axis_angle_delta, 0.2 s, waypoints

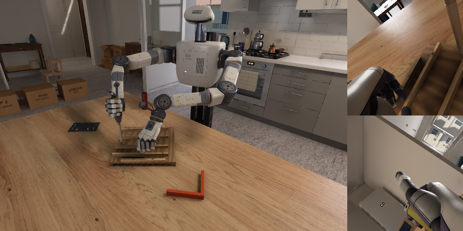R 743 -73 255, 19 95 23, 94 -25 24, 0, tips 68 94 79, 22 47 87, 5 43 83, -11 41 80, -29 46 76. L 731 12 43, 0 0 -100, -100 9 0, 3, tips 17 -34 107, 18 -60 108, 7 -43 74, -10 -40 66, -22 -39 59. Base. Camera 1347 425 564, -82 -38 -43, -43 90 1

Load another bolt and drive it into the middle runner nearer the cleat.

right position: -0.1 0.1 -0.4; rotation: 0.48 0.85 -0.21 0.4; thumb: -0.3 0.1 0.1; index: 0.0 -0.1 -0.4; middle: 0.0 0.0 -0.6; ring: 0.0 0.1 -0.5; little: 0.0 -0.1 -0.2
left position: 0.0 0.0 0.0; gripper: 0.3; thumb: 0.0 0.0 0.0; index: 0.0 0.0 0.0; middle: 0.0 0.0 0.0; ring: 0.0 0.1 0.0; little: 0.0 0.0 0.0
base: 0.0 0.0 0.0
